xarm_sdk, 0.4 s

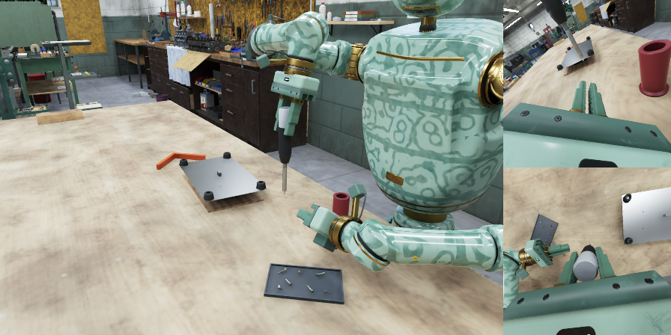R 503 -35 1016, 27 0 -96, 0 -100 0, 31. L 506 59 835, -1 -98 -20, -77 13 -62, 7. Base. Camera 958 655 1251, -44 -82 -37, -88 48 -2
right.set_servo_cartesian([503.5, -35.2, 1015.8, -180.0, -15.4, 0.1])
right.set_gripper_position(241)
left.set_servo_cartesian([506.5, 58.8, 835.5, -107.5, -49.4, -167.0])
left.set_gripper_position(53)
base.move(0.0, 0.0, 0.0)

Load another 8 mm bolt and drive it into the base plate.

right.set_servo_cartesian([510.9, -128.3, 1010.4, -180.1, -15.1, 0.1])
right.set_gripper_position(4)
left.set_servo_cartesian([515.9, 84.9, 841.0, -114.8, -4.0, -178.6])
left.set_gripper_position(65)
base.move(0.0, 0.1, 0.0)
